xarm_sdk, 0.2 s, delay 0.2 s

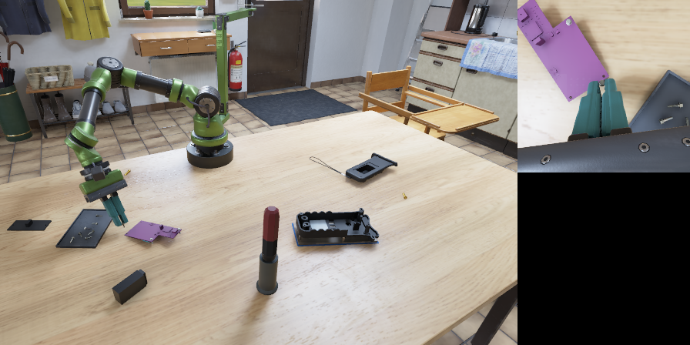R -56 -448 36, 45 -20 -87, -50 -87 -6, 6. Camera 453 -982 584, -22 83 -52, 96 28 3
arm.set_servo_cartesian([-55.7, -447.8, 36.4, -175.9, -29.4, -31.8])
arm.set_gripper_position(55)

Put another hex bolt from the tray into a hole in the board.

arm.set_servo_cartesian([-47.9, -451.1, 27.6, -175.1, -38.1, -39.5])
arm.set_gripper_position(0)
